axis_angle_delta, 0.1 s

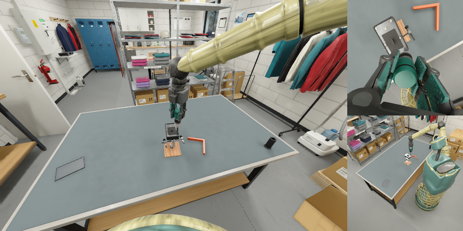R 616 90 355, 1 1 -100, -40 -92 -1, 32. Base. Head 11 36. Camera 135 17 708, 79 16 -59, 20 -98 0

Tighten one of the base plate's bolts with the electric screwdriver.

position: 0.0 0.0 -0.3; rotation: -0.97 -0.24 0.04 0.2; gripper: 1.0
base: 0.0 0.0 0.0
